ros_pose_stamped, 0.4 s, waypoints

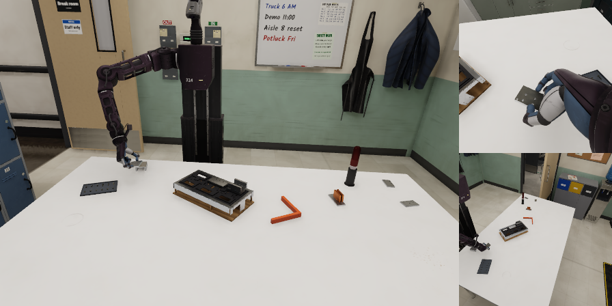R 475 -222 97, -8 70 -71, 93 -21 -31, 19, tips 15 18 91, 15 61 92, 6 38 53, -8 36 47, -18 35 42. Base. Camera 1586 269 671, -91 -5 -41, -7 100 2
pose: {position: {x: 0.4752, y: -0.2224, z: 0.0971}, orientation: {x: -0.757, y: -0.531, z: -0.181, w: 0.334}}
gripper: {position: 0.0189}
thumb: {thumb_x: 0.0151, thumb_y: 0.0179, thumb_z: 0.0913}
index: {index_x: 0.0154, index_y: 0.0611, index_z: 0.0917}
middle: {middle_x: 0.0056, middle_y: 0.0377, middle_z: 0.0525}
ring: {ring_x: -0.0084, ring_y: 0.0363, ring_z: 0.0469}
little: {little_x: -0.0182, little_y: 0.0350, little_z: 0.0423}
base: {forward: 0.0000, left: 0.0000, turn_left: 0.000}

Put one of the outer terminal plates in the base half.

pose: {position: {x: 0.5223, y: -0.0815, z: 0.1188}, orientation: {x: -0.784, y: -0.489, z: -0.180, w: 0.338}}
gripper: {position: 0.0043}
thumb: {thumb_x: 0.0161, thumb_y: 0.0329, thumb_z: 0.0853}
index: {index_x: 0.0164, index_y: 0.0451, index_z: 0.0837}
ring: {ring_x: -0.0085, ring_y: 0.0365, ring_z: 0.0468}
little: {little_x: -0.0176, little_y: 0.0342, little_z: 0.0430}
base: {forward: 0.0001, left: 0.0000, turn_left: 0.000}
